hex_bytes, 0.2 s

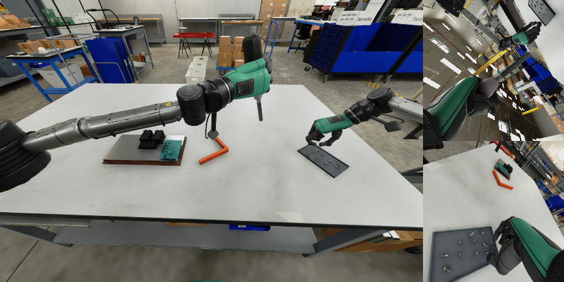R 415 402 396, 2 100 -1, -98 2 20, 2, tips 18 34 106, 19 60 108, 6 43 75, -10 41 66, -21 39 60. L 121 126 404, 31 -8 95, -94 14 32, 0, tips 16 -62 116, 22 -46 118, 5 -32 116, -10 -38 76, -22 -36 73. Base. Head 2 29. Camera 434, 0 69 73, 100 1 0

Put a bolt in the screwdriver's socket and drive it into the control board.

7F38038398107E47E4F9E800800800800800800800800800800800800800800800800800800800800800FE7800800800800800800800800800800800800800800800800800800800800
